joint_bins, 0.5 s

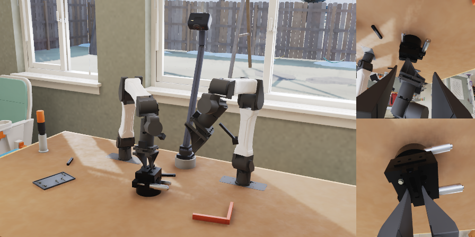R joints 47 20 82 69 97 39, 309 -27 110, 20 3 -98, -13 99 0, 22. L joints 13 -8 90 82 55 -65, 302 177 225, 8 -61 -79, 99 13 0, 64. Camera 1555 667 728, -87 -40 -28, -42 91 2

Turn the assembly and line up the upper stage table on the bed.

128 127 129 125 124 110 42 128 128 128 128 128 128 216
